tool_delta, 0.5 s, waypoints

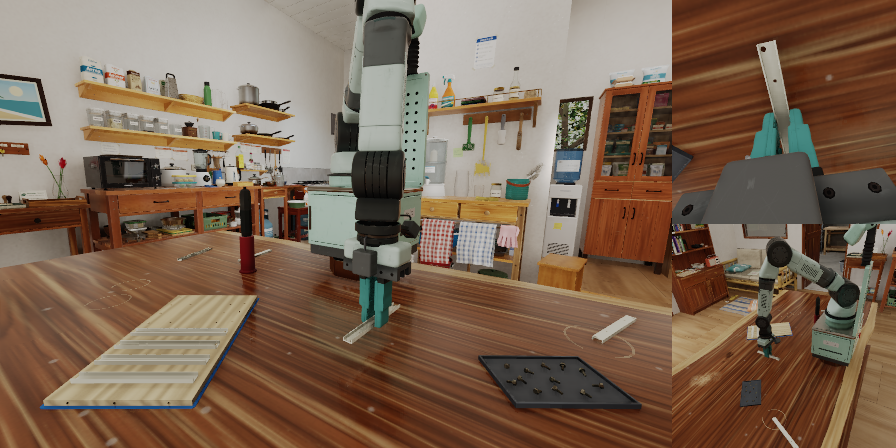R 64 223 455, 0 100 0, -79 0 61, 13. Camera 270, 0 16 99, 100 -1 0

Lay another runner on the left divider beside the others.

R573560489500500428487
